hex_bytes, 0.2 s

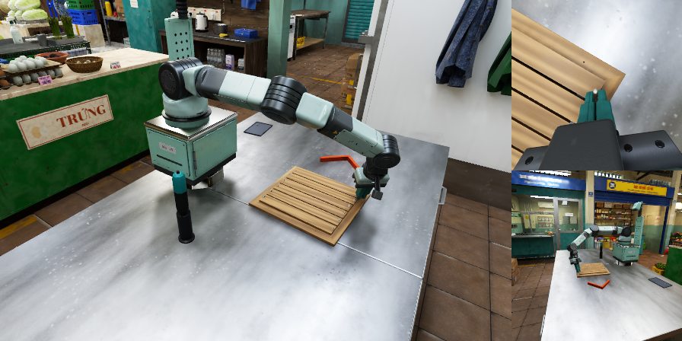R 374 607 834, 0 93 37, 100 -3 6, 6. Camera 649, 1 53 85, 100 -2 0

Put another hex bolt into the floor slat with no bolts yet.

7F8800814800800800FFE
